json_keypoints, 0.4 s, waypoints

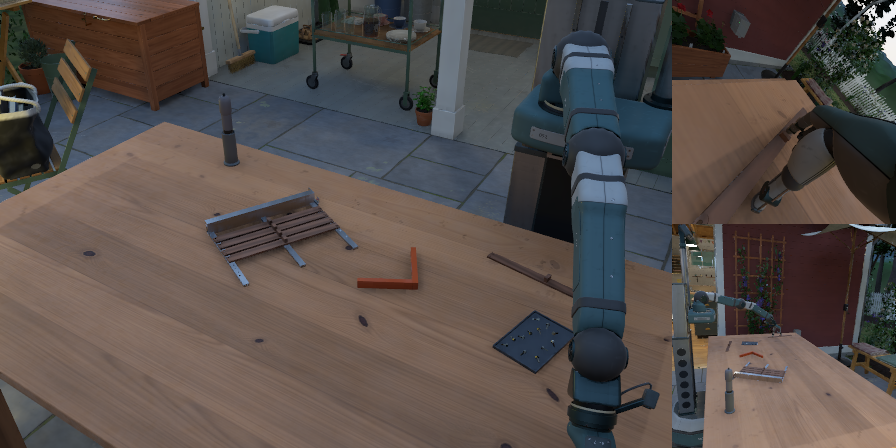R 791 267 20, 2 1 -100, 95 32 2, 71, tips 15 -12 123, 15 104 124, 7 44 74. Base. Camera 1423 237 880, -71 -44 -55, -52 85 -1
{"arm": {"points": [788.1, 266.4, 139.6, 747.9, 252.7, 18.5, 833.9, 282.2, 20.8], "thumb": [14.8, -12.0, 123.0], "index": [14.9, 104.2, 124.2], "middle": [6.6, 43.6, 74.3]}, "base": [0.0, 0.0, 0.000]}

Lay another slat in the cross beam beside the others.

{"arm": {"points": [778.8, 265.2, 139.8, 738.9, 251.4, 18.7, 824.6, 280.6, 21.0], "thumb": [15.0, -12.2, 123.5], "index": [14.9, 106.1, 124.2], "middle": [6.6, 43.7, 74.4]}, "base": [0.1, 0.0, 0.000]}
